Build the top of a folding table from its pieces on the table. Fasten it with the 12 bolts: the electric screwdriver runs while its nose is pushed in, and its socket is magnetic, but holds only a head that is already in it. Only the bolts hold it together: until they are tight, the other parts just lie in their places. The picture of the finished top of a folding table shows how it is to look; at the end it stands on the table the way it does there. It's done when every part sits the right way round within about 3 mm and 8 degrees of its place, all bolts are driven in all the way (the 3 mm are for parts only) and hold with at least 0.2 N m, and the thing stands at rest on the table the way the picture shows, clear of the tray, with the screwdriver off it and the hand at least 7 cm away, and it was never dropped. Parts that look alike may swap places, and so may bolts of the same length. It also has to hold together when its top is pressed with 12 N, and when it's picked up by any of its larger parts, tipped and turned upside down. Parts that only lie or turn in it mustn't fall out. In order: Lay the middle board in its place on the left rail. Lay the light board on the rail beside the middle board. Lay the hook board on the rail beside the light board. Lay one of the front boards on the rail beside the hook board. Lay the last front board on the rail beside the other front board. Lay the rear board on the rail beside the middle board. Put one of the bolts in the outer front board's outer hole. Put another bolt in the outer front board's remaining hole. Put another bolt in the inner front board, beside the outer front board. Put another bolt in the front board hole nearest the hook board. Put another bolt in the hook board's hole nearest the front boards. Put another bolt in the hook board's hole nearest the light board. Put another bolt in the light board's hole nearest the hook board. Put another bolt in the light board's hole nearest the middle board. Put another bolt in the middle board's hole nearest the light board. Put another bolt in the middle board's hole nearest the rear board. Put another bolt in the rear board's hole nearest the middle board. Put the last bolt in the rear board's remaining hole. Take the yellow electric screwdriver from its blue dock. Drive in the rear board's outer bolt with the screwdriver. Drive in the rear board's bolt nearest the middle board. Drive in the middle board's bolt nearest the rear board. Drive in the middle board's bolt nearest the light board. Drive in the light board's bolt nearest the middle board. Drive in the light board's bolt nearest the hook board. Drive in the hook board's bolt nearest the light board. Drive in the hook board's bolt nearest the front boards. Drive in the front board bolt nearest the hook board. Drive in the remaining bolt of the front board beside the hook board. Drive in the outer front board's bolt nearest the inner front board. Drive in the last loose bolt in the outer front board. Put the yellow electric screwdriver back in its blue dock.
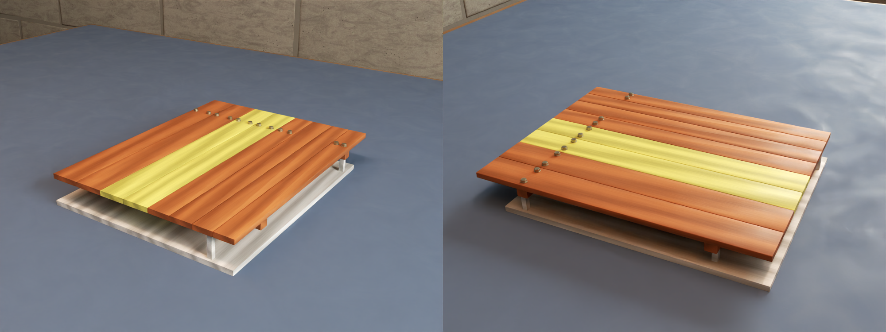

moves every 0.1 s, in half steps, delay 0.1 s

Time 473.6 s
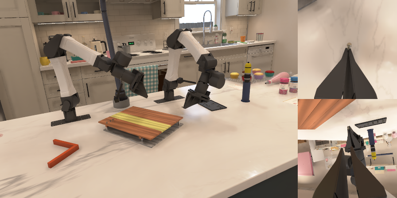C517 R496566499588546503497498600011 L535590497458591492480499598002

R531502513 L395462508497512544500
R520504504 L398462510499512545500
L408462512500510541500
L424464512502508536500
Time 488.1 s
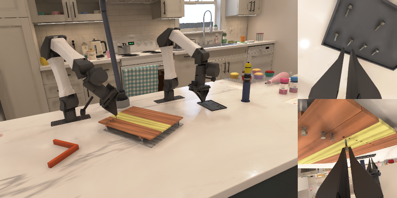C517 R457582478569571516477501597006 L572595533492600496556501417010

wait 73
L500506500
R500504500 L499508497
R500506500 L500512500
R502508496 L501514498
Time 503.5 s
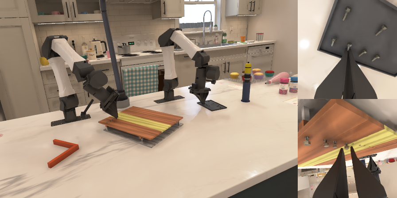C517 R457585478570570516477500597011 L572598533492600496556501417002

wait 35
R499502502
R502494501 L499498502500500500500
R503482497498500499500 L500488500
R515472500497502497500 L495478496497496501500
R531468504495504496500 L492470492497490503500
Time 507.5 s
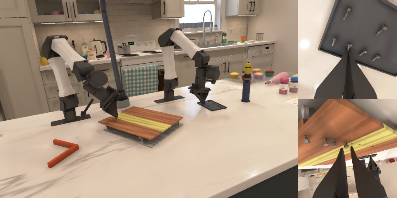C517 R457584478570570517477500597011 L572598533491600497556502417002

R552468511496508494500 L480474490499478508500
R569466516495510491500 L466484488503468514500
R581466523497512486500 L452492484507458520500
R588466534499512482500 L445494481510450524500
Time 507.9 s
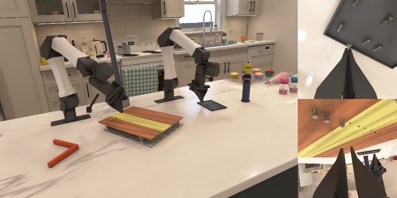C517 R466578480573568511482503598011 L568593531487599495566505425002

R588464543502514479500 L441494480512446524500
R589458552505512478500 L439494479513444525500
R582456558509512478500 L437492480517446527500
R576458562512510477500 L434490481520446526500
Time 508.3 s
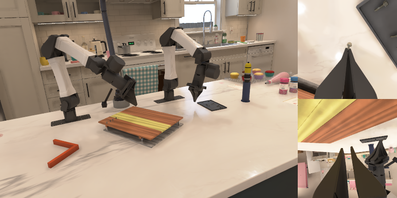C517 R483572488581558505491504600011 L557592528472596495586522455002

R565468557511508479500 L434486481522448524500
R557478550509504484500 L434482481525450523500
R548488535506502490500 L434480481528450522500
R538496522505502493503 L432482480529450523500
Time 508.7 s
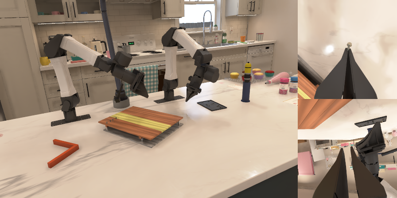C517 R496566499589546504497498600011 L543590524458591496591541493002

R528502512 L436480478532452522500
R519504506 L439476475535454521500
R512502503 L441472471537454520500
L441474471537454520500
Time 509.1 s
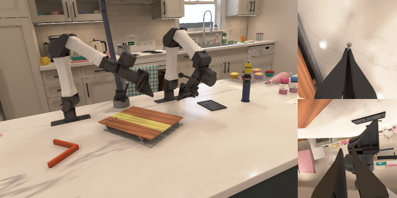C517 R502566502590544504498496600014 L531586520446584499580551532002

L443480470536454517500
L443488470536454517500
L448490468536454517500
L451492467539454516500
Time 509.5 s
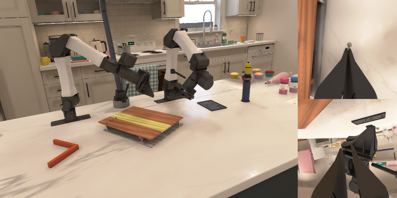C517 R502566502590544504498496600014 L519582514436577500557547567002

L454492466541456517500
L456490466541458517500
L460492466542458518500
L460494466542460518500
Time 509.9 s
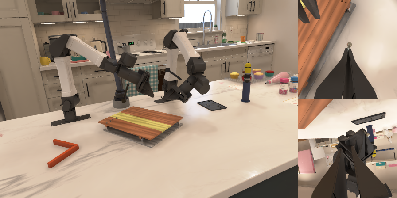C517 R502566502590544504497496600014 L510580507428569499527530591002

L465496470541464515500
L471496477538470514500
L481498483530478512500
L489502491520486508500
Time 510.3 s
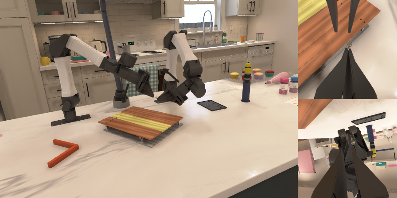C517 R502566502590544504497496600014 L503578501422562498501505600002

L493502495511492505500
hold
hold
hold
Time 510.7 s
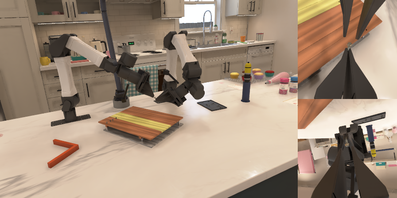C517 R502566502590544504497496600014 L502578500419559498494495600002

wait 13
R506498500
R507500503
R509500504
R514500504
R516502502
R514502504502500496500
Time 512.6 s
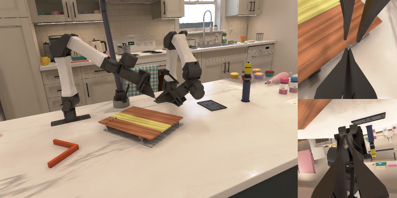C517 R503567502590544504498496600014 L502578500419559498494495600002

hold
R506498500
hold
R502502505500500500500
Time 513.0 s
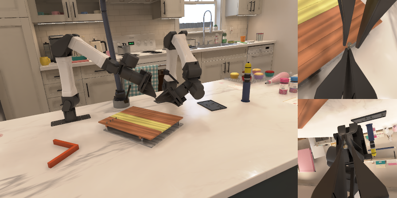C517 R505567502590542504498495600014 L502578500419559498494495600002

hold
R502502501
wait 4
R500498500
R497494497
R494494500
R492494499
hold
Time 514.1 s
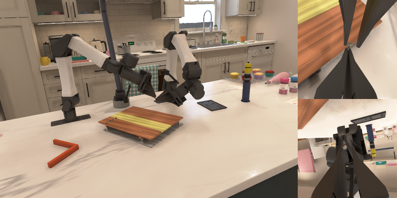C517 R504567502590543504498495600014 L502578500419559498494495600002

R494498498
R498502499
R504506500
R506506500
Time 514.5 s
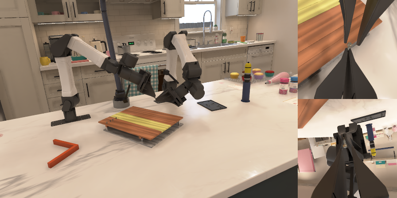C517 R504567502590542504498495600014 L502578500419559498494495600002

R504506500
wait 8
R503500499
R499496497
R496496500
R492494499
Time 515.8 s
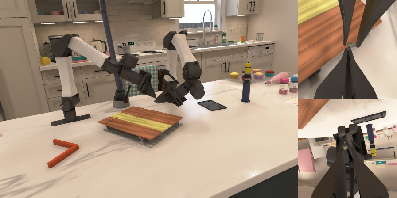C517 R504567502590543504498495600014 L502578500419559498494495600002

R494496498498500499500
R502500496
R506504496
R510506498
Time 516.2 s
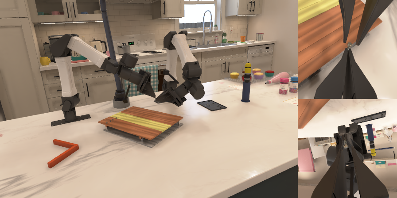C517 R504567502590543504498496600014 L502578500419559498494495600002

hold
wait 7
R504496500
R504496502501500498497
hold
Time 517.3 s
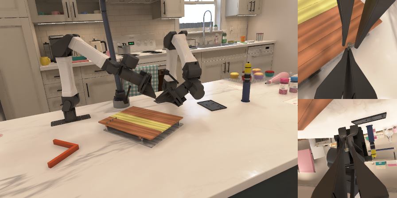C517 R504568502590543504498496600014 L502578500419559498494495600002

R503496497499500497497
hold
R503498499501500498497
hold
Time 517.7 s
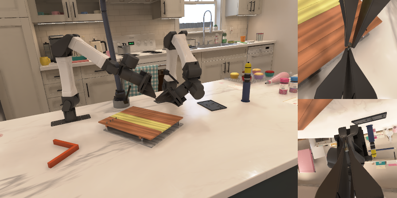C517 R504568502590543504498496600007 L502578500419559498494495600002

R504496502
R504496502499500497507
hold
hold
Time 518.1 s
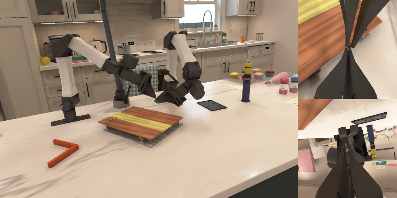C517 R504568502590543504498496600006 L502578500419559498494495600002

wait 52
L498502499502500501507
hold
hold
hold
hold
R498494499
R492490499 L500500500
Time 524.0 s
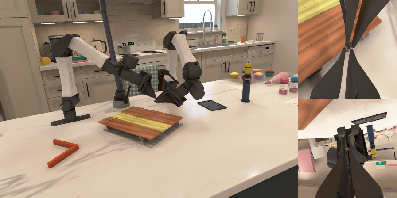C517 R504568502590543504498496600006 L502578500419559499494495600008

R481490494497498501500 L504498500500500500500
R468494482496496505500 L509494499
R453506467491494511500 L519490501497502497500
R440518458489490517500 L528486505492506494500
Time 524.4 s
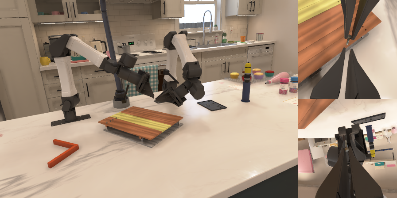C517 R501567500590544504497497600006 L503578500419559499495495600008

R424526453488486523500 L531486515482512492500
R413530449487484525500 L530488521472520488500
R407530453490482524500 L527496529463528485500
R406530461493482523500 L526506530458532480500
